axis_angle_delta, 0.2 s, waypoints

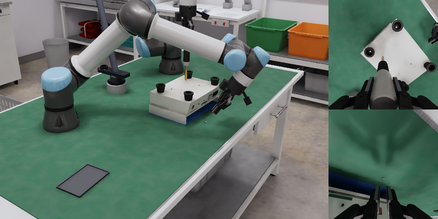R 588 -34 72, -48 -26 -84, 50 -86 -2, 12. L 359 85 306, 1 -1 -100, 71 -70 1, 34. Camera 1166 -1284 704, -51 75 -43, 83 56 1

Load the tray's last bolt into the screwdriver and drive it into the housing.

right position: 0.2 0.3 -0.3; rotation: -0.78 0.62 -0.13 2.0
left position: 0.0 0.0 0.1; rotation: -0.10 -0.20 0.97 0.6; gripper: 2.5
